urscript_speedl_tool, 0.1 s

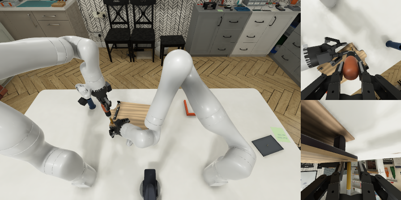R -208 713 391, -62 59 51, -63 0 -77, 35. L -231 552 419, -1 100 -1, -71 0 71, 34. Camera 1581, 0 77 63, 100 0 0

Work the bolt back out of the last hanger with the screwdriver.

speedl(in_tool([0.000, 0.000, 0.000, 0.00, 0.00, 0.00]), a=5) # right
rq_move(152) # right
speedl(in_tool([0.000, 0.000, 0.000, 0.00, 0.00, 0.00]), a=5) # left
rq_move(181) # left
